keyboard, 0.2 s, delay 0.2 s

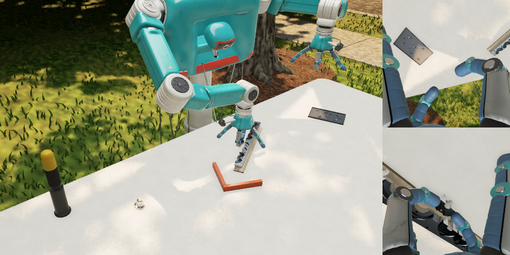R 192 716 1045, 0 100 0, 38 0 93, 26, tips 0 -20 110, 87 0 116, 0 19 110, -87 0 116. L 483 470 1195, 1 100 0, -43 0 -90, 37, tips 0 25 111, 95 0 110, 0 -25 111, -96 0 109. Base. Camera 734, 0 53 85, 100 0 0

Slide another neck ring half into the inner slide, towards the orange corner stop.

R> a4 r4 s8 x15 thumb 0 1 -1 index 0 0 -1 ring -1 0 -1 L> x1
